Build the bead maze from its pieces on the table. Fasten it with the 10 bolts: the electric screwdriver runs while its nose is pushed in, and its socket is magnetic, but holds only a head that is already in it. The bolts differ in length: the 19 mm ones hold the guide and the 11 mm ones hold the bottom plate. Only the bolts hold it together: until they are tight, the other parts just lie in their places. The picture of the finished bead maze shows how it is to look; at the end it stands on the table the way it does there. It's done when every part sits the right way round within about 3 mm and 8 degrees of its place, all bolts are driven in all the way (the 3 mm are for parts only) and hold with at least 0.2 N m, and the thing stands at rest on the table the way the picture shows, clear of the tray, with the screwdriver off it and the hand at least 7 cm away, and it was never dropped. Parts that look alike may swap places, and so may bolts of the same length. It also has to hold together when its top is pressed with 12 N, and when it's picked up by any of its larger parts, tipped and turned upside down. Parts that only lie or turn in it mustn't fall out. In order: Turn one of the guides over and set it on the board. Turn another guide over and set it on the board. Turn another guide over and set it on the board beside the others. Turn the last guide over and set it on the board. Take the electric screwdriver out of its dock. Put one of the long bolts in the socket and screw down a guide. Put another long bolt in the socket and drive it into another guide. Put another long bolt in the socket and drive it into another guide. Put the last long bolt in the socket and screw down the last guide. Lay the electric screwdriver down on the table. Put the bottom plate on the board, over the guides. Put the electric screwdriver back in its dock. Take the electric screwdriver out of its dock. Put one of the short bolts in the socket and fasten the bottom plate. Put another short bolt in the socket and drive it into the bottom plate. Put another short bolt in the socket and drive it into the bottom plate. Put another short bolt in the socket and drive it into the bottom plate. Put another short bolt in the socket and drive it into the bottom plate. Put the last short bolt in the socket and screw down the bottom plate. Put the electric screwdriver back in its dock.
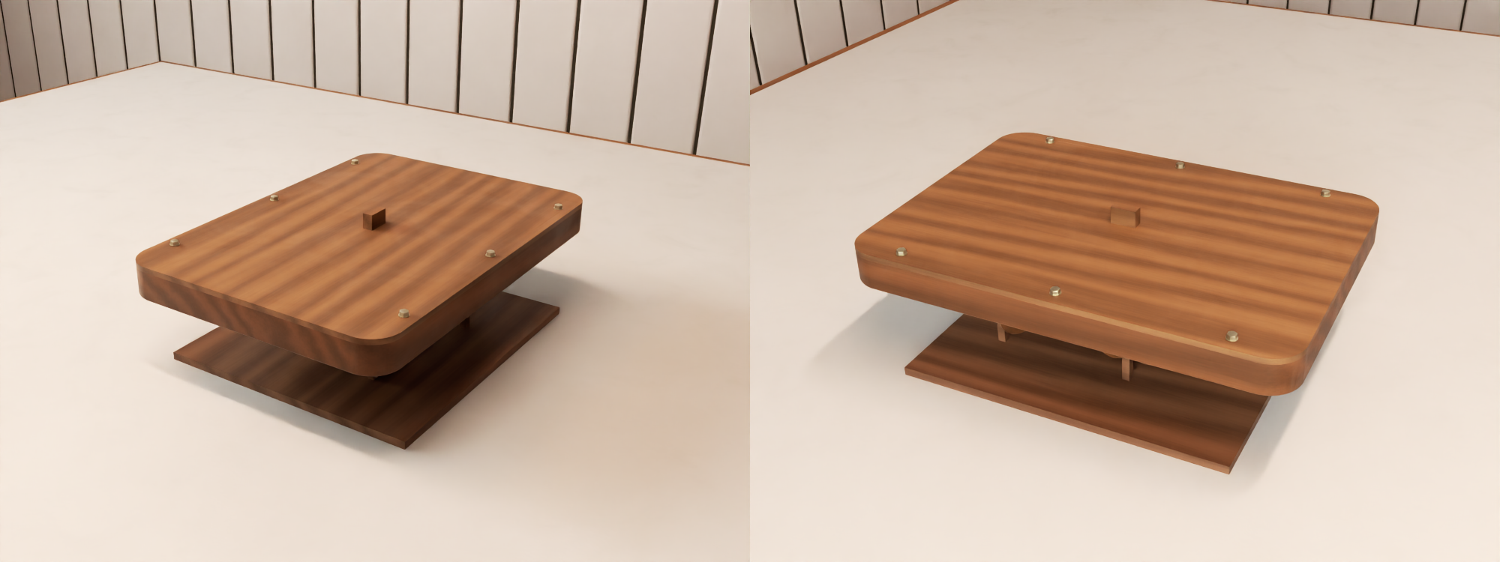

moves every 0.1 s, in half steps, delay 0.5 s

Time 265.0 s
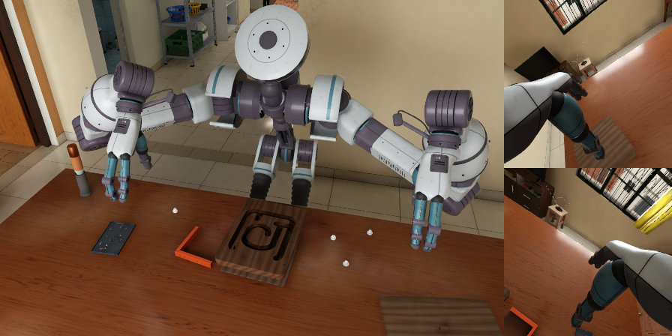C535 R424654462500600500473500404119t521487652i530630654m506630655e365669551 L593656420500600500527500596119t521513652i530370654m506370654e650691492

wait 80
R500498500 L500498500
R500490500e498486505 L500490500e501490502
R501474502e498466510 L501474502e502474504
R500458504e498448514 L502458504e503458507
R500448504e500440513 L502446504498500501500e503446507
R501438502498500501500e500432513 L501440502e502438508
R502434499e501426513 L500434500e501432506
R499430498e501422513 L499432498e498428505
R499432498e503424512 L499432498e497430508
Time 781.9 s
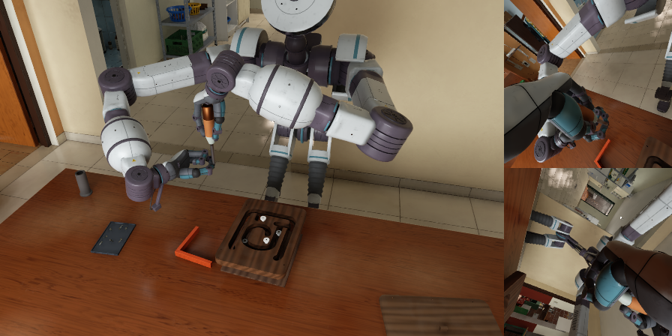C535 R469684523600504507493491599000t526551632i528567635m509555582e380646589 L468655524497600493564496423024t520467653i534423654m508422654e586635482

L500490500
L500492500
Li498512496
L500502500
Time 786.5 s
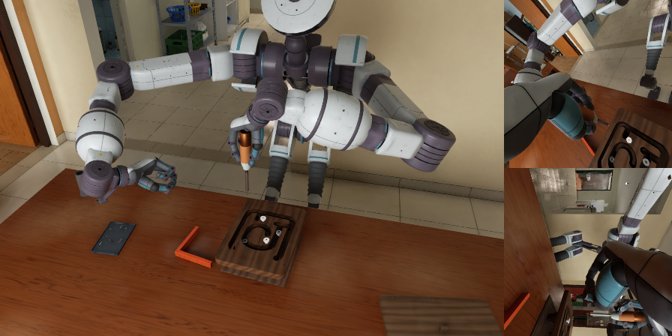C535 R435700514583555495521477595000t524551633i528567635m509555582e378639593 L497668503496600491564496423024t520467653i534423654m508422654e619647485

R414556485524546551500m500500501 L501516502
R415554484522546547500t500498500i500502500m500500503 L500502500
R423554485520544543500t500494500i500505500m500497505e506490484 L500498500
R438554489514536535500t500492501i499507501m500500509
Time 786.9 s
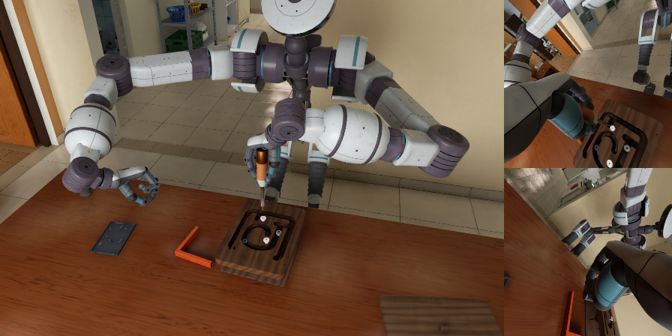C535 R416711509554583490552476582000t524551633i528567635m509555582e378635594 L507680499496600492564496423024t521467653i534423654m508422654e630653489

R455550494510526526500
R476546496505516515500i499503500
R490542498
R497530499
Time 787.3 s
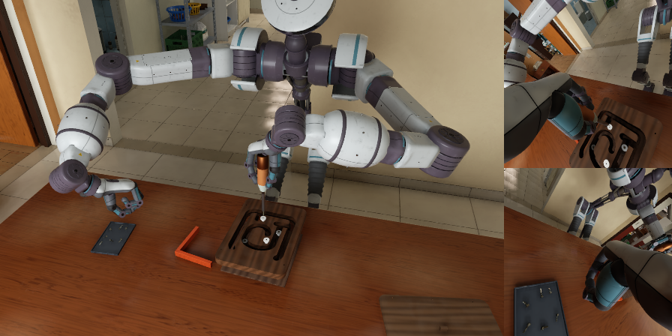C535 R397723506520598494581487557000t524551633i528567635m509554583e379634592 L508683499496600491564496423024t521467653i534423654m508422654e631654490

R500518500
hold
R501502502
hold
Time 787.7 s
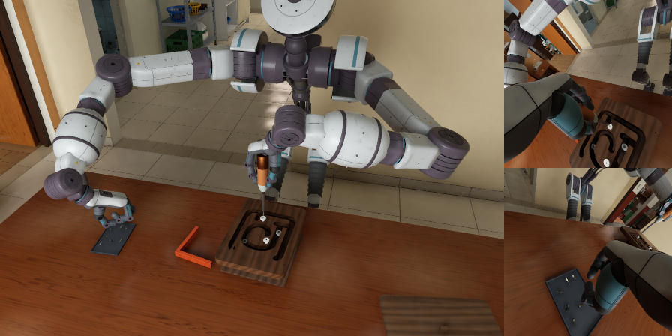C535 R386733505501600501592499539000t524543633i527573636m509554592e380634588 L508683499496600491564496423024t521467653i534423654m508422654e631655489

hold
hold
hold
hold
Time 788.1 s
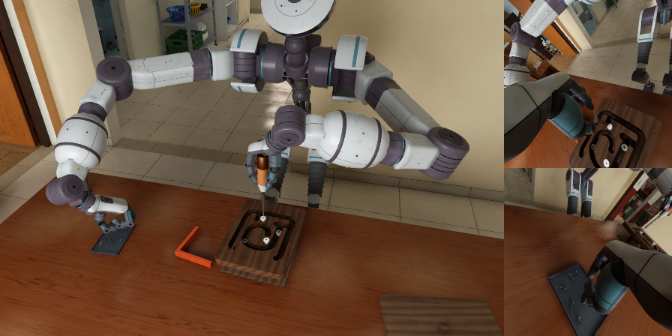C535 R386738505500600501592500539001t524543634i527574635m509554592e380636587 L508683499496600491564496423024t521467653i534423654m508422654e631655489

hold
hold
hold
hold
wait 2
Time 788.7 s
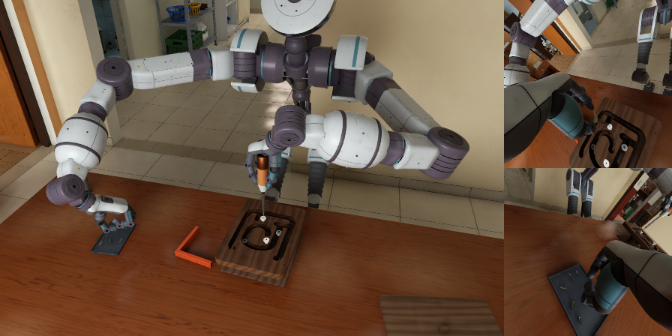C535 R386738505500600500592500539001t524543634i527574635m509554592e380636587 L508683499496600491564496423024t521467653i534423654m508422654e631655489

hold
hold
hold
hold
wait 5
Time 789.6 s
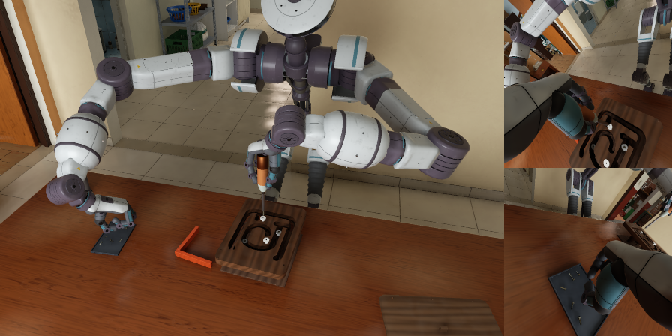C535 R386738505500600500592500539001t524543634i527574635m509554592e380636587 L508683499496600491564496423024t521467653i534423654m508422654e631655489

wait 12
Lt503472491
hold
hold
hold
hold
Lt501473492
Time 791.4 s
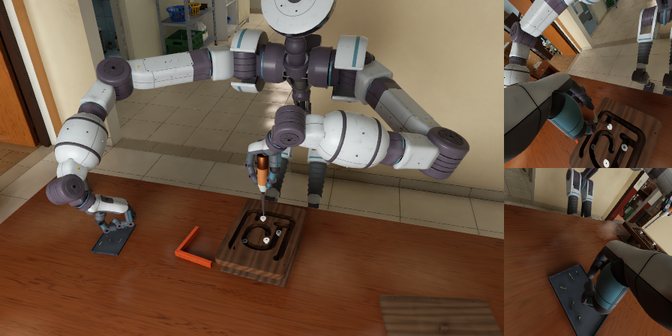C535 R386738505500600500592500539001t524543634i527574635m509554592e380636587 L508683499496600491564496423024t521467653i534423654m508422654e631655489

hold
hold
hold
hold
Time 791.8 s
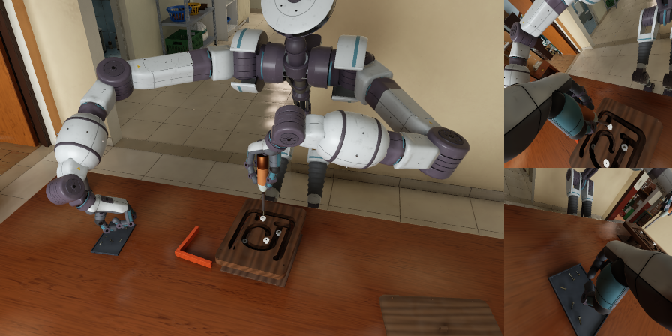C535 R386738505500600500592500539001t524543634i527574635m509554592e380636587 L508683499496600491564496423024t522467653i534423654m508422654e631655489

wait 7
Lt500473492
hold
L499500498t500473491
L497502495
L499502494
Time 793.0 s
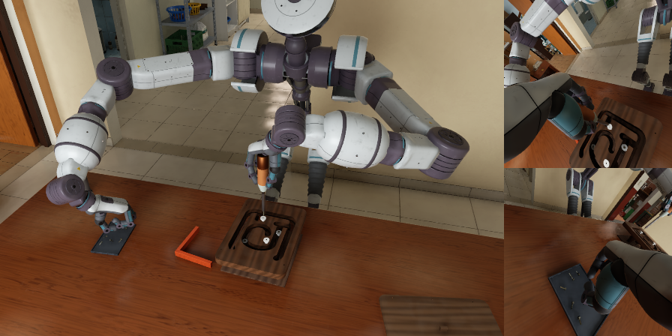C535 R386738505500600500592500539001t524543634i527574635m509554592e380636587 L508683499496600491564496423024t522467653i534423654m508422654e631655489

L498502496
L500502500
L500504500
L500504500
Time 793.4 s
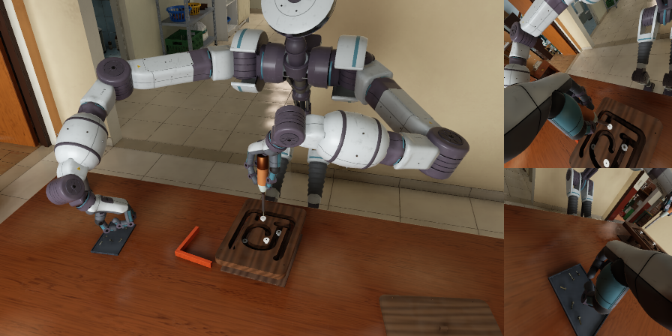C535 R386738505500600500592500539001t524543634i527574635m509554592e380636587 L508684499496600491564496423024t521467653i534423654m508422654e631655489

L500504500
L500504500
L501504502
L501506502
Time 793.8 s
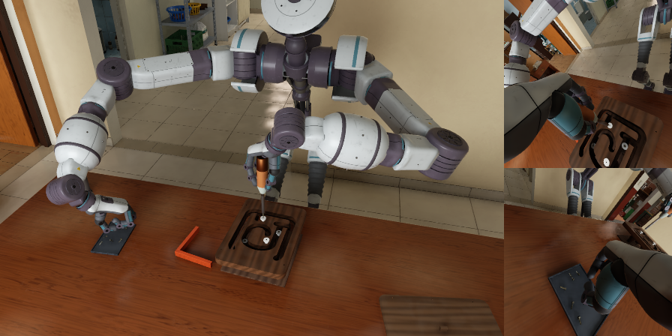C535 R386738505500600500592500539001t524543634i527574635m509554592e380636587 L507685498496600491564496423024t521467653i534423654m508422654e630656489

L500506500
L500504500
L500502500
L500502500
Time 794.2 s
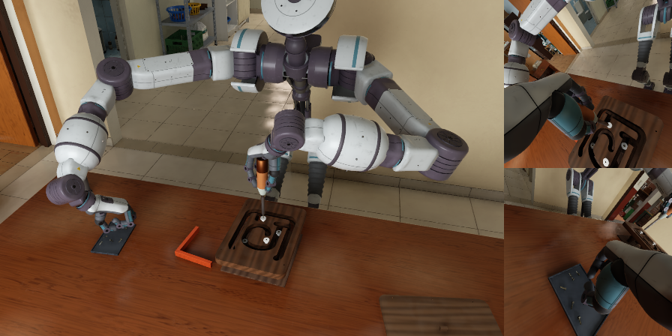C535 R386738505500600500592500539001t524543634i527574635m509554592e380636587 L507686498496600491564496423024t521467653i534423654m508422654e630656489

L500504500
hold
L501502502
hold
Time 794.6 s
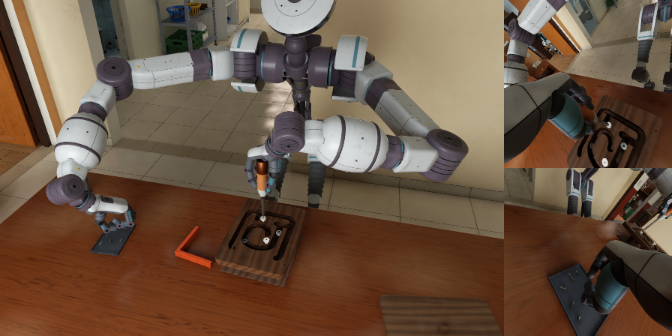C535 R386738505500600500592500539001t524543634i527574635m509554592e380636587 L507687498496600491564496423024t521467653i534423654m508422654e631657490

L500502500
L500498500
hold
hold
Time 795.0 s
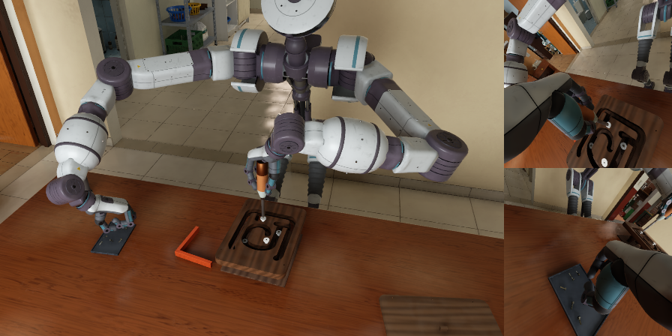C535 R386738505500600500592500539001t524543634i527574635m509554592e380636587 L507688498496600491564496423024t521467653i534423654m508422654e631658490

hold
hold
hold
hold
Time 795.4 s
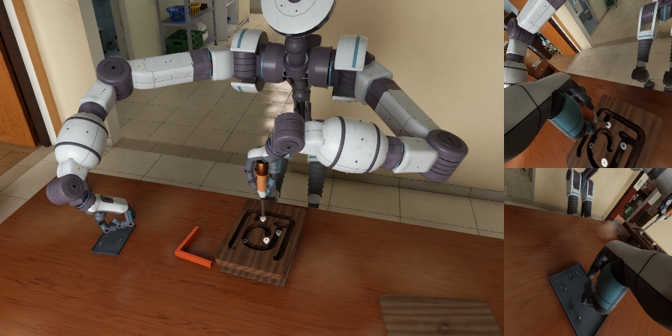C535 R386738505500600500592500539001t524543634i527574635m509554592e380636587 L507688498496600491564496423024t521467653i534423654m508422654e631658490

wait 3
L501496502
L500494504498500501500
L493494508
L489496510498500501500
L489496510
L492498506498500501500
